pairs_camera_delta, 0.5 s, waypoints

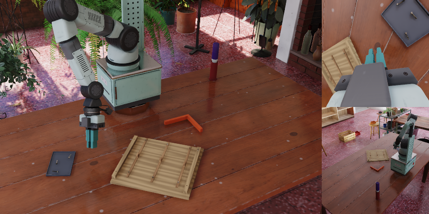R -279 153 1595, -2 100 9, -85 -6 52, 10. Camera 1068, 2 -84 -54

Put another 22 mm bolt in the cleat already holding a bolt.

position x=-58 y=+25 z=-25 rotation rx=+0.8 ry=+24.9 rz=+23.2
